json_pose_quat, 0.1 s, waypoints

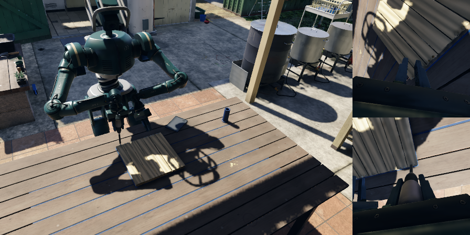R 376 -121 165, 1 0 -100, -7 -100 0, 34. L 390 61 90, 62 11 -78, -73 -29 -62, 16. Base. Camera 1442 -494 1104, -64 46 -61, 54 84 6
{"right": {"position": [0.376, -0.121, 0.165], "rotation": [0.001, -0.999, 0.033, -0.004], "gripper": 0.034}, "left": {"position": [0.390, 0.061, 0.090], "rotation": [0.239, -0.769, 0.547, -0.231], "gripper": 0.016}, "base": [0.000, 0.000, 0.000]}

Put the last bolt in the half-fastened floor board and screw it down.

{"right": {"position": [0.375, -0.118, 0.165], "rotation": [0.001, -1.000, 0.029, -0.004], "gripper": 0.024}, "left": {"position": [0.378, 0.152, 0.080], "rotation": [0.330, -0.593, 0.720, -0.145], "gripper": 0.019}}
